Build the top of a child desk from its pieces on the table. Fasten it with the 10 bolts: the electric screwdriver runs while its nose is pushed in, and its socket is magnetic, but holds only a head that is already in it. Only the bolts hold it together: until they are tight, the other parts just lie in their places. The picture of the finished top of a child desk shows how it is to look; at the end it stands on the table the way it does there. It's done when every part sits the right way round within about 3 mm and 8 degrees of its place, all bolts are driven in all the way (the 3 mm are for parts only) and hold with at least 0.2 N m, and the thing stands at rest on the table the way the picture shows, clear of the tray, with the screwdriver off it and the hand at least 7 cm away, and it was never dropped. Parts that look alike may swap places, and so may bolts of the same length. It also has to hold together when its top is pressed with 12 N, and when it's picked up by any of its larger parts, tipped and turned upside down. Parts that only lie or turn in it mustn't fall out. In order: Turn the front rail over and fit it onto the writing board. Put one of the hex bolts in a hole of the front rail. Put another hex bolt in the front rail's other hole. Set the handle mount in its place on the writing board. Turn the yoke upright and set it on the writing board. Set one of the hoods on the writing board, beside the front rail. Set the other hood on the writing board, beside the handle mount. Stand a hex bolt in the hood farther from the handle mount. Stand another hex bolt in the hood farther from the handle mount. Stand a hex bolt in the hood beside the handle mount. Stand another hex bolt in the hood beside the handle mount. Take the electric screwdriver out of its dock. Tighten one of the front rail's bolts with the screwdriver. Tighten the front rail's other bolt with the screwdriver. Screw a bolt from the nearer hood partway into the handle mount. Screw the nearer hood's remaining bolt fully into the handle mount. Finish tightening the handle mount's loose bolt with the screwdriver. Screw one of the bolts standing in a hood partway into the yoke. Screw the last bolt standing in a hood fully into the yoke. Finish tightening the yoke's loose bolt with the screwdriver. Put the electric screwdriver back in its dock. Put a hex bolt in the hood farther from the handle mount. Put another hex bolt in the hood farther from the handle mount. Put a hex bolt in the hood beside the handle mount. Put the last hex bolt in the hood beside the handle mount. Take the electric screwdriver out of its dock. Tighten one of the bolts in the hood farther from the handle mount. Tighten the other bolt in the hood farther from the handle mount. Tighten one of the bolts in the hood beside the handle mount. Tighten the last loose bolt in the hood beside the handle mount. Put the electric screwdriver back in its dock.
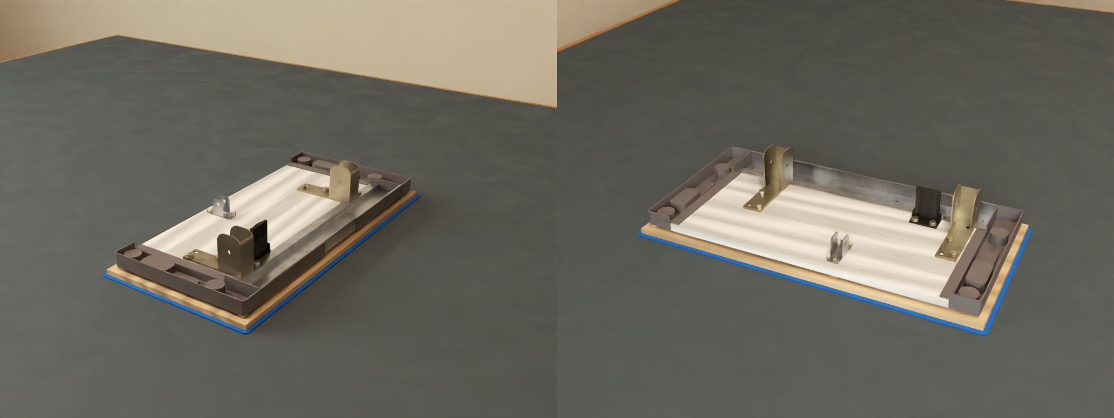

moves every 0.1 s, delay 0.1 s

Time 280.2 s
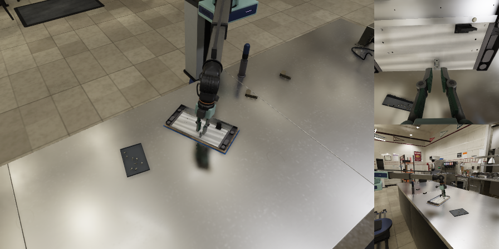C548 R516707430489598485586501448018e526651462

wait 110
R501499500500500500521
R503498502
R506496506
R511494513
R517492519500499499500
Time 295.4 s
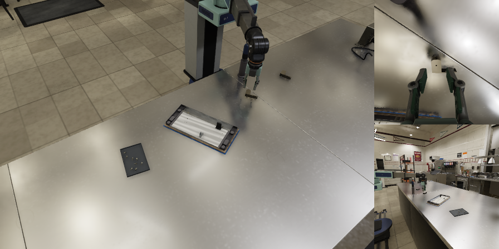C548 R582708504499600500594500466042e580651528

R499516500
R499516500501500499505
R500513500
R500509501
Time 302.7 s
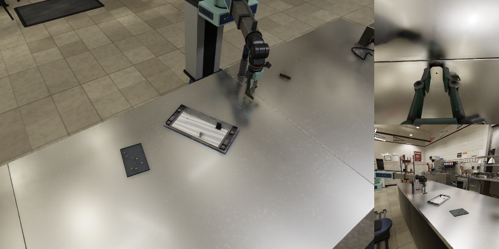C548 R584715506499600499556500417039e582656531

hold
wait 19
R500499500
R500496500
R500493500500501500500
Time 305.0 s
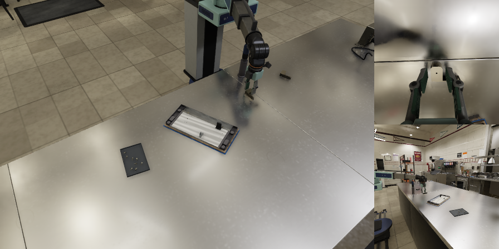C548 R584715506499600499556500417038e582656531

R500489500500502500500
R500487500500506501500
R501485500499512501500
R501486501499519502500
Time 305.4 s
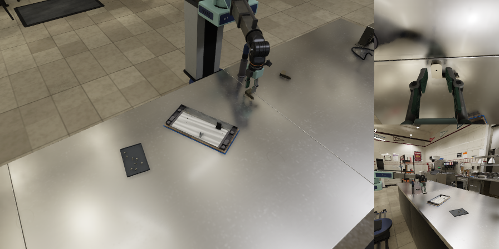C548 R584711506498600499552500415038e582652531

R501489501498528502500
R501493501497535503500
R502497501496542503500
R502499501495545503504
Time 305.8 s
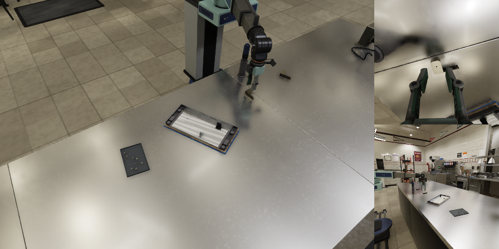C548 R585708507495600497522498402038e584650533

R502500501494547503500
R502500501493548502500
R502500501493548502500
R502500502492548501500
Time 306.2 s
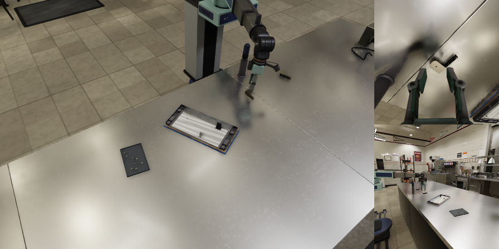C548 R586707507489599494461490408042e588650535

R501500501492548501497
R502501501491548500500
R502500501490548500500
R502500501489548500500
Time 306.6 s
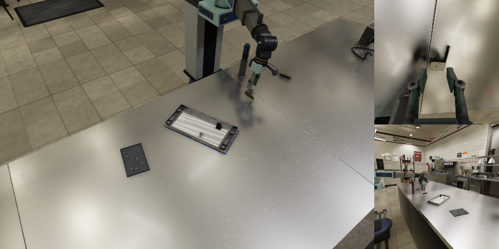C548 R586708507485598491423483438039e590651537

R502500502489548499500
R501500501488548499500
R502500501488547498500
R502500501487547498500
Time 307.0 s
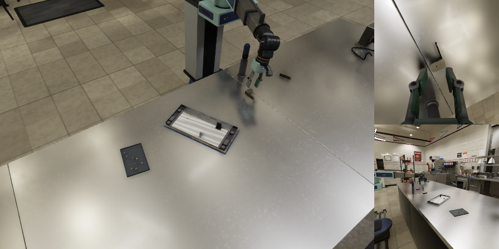C548 R587708508480597488403479491039e593651539

R502500501486547497500
R502500501486546497500
R502500501486545497500
R502500501486541497500
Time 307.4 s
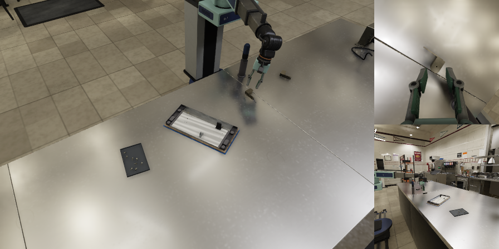C548 R588708508476596484412485546039e596652541

R502500501487536497500
R501500501490528497500
R501500501493521498500
R501500500495513498500
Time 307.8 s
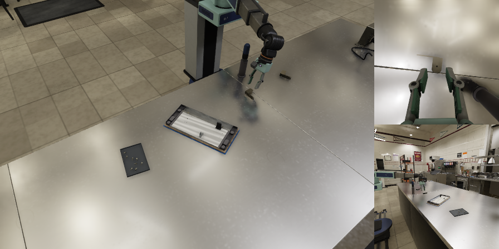C548 R588708508472594481437497578039e598653543

R500500500497507499500
R500500500
hold
hold
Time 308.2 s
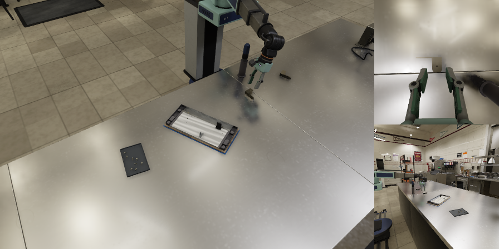C548 R588708508472594480445501583039e598653543

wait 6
R500500500500500500503
R499502500
R498505499
R497510498
R496514498500500500495
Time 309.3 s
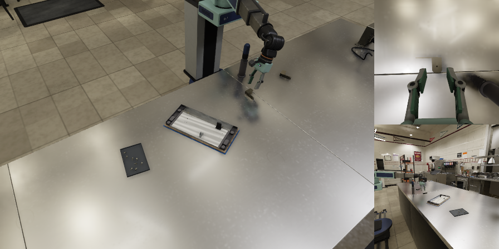C548 R588708508472594480444501583042e598654543

R496516497
R496515497
R496512497
R497509498
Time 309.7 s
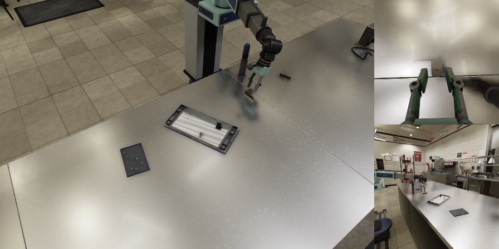C548 R586714507472594480444500583037e597658542

hold
hold
R500501500500500500484
hold
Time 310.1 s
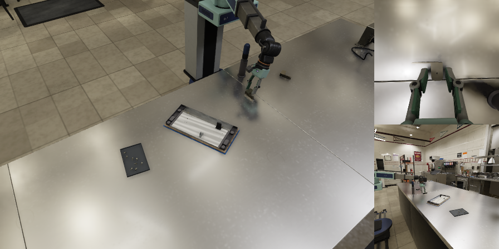C548 R586715506472594480444501583037e596659542

hold
R500500500
hold
R500500500500500499496
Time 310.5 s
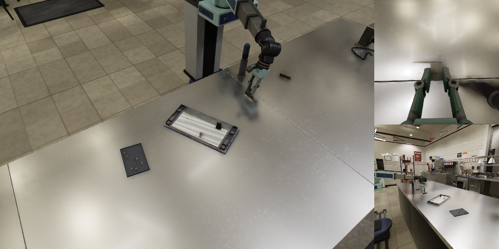C548 R586715506472594480444500583024e596659542

hold
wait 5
R500499500
R500497500
R499494500
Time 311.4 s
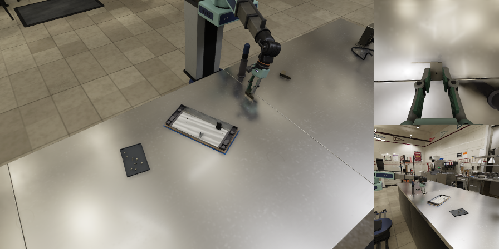C548 R586715506472594481444501583024e596659542

R499490500
R499488500
R500488500
R500490500
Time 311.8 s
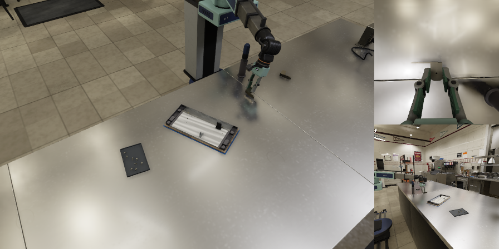C548 R586712506472594481444501583024e596656542

R500493500
hold
hold
hold
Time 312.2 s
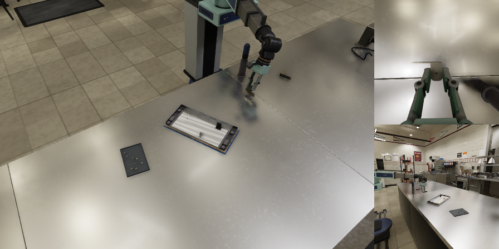C548 R586710506472594481444501583024e596655542

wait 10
R499500500
R496499498500502498500
R491498495500504495500
R482496491500507490500
R474494487500511486500
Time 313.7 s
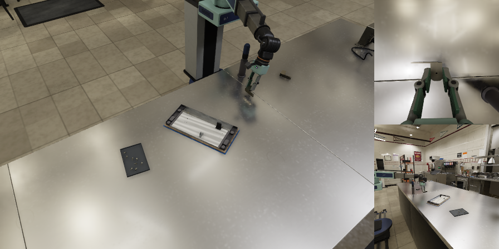C548 R583709505476595482448503585024e592654540

R464493482501515481500
R457493478501518477500
R451494474501519474500
R448495473501520472500
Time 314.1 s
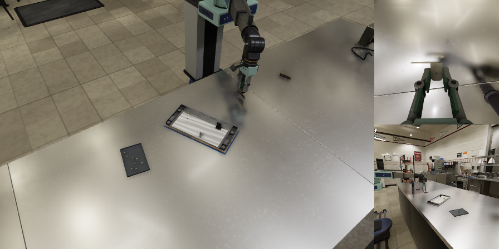C548 R567707497501599486470514594024e570650532

R446496472501520471500
R446497472501520471500
R445497472501519471500
R445497472501518471500
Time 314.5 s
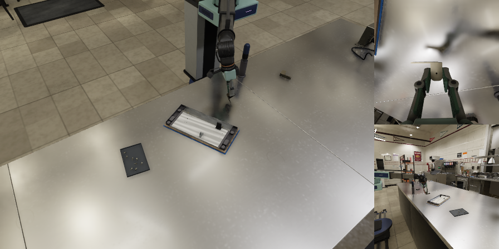C548 R551706489527595484495518598024e540651523

R446497472500517470500
R446496472499517470500
R447496472498516470500
R446495471498515471500
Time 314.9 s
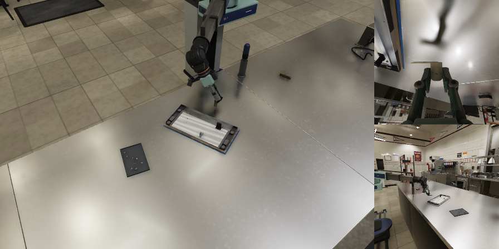C548 R533705479554580476521515597024e510657517

R446495471497514471500
R445494472497514471500
R447496473497513472500
R450497475496511474500
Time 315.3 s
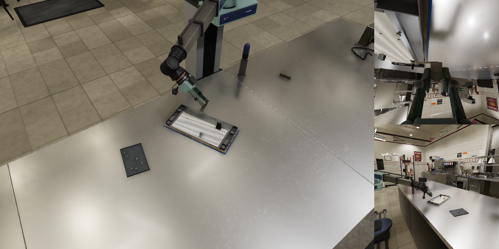C548 R515703470573558463540507591024e484667513

R458500478496509478500
R466504483497507482500
R477507488498505487500
R485509492499503491500
